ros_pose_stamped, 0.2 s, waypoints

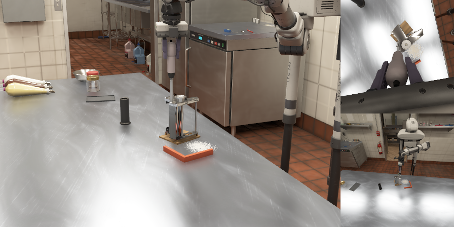R 679 -129 342, -2 -10 -100, -98 18 0, 35. Base. Camera 1286 1445 648, -34 -89 -30, -93 36 -1
pose: {position: {x: 0.6790, y: -0.1285, z: 0.3415}, orientation: {x: 0.640, y: -0.767, z: 0.031, w: 0.038}}
gripper: {position: 0.0348}
base: {forward: 0.0000, left: 0.0000, turn_left: 0.000}

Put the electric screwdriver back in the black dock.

pose: {position: {x: 0.6812, y: -0.1366, z: 0.3538}, orientation: {x: 0.640, y: -0.767, z: 0.028, w: 0.039}}
gripper: {position: 0.0252}
base: {forward: 0.0000, left: 0.0001, turn_left: 0.000}
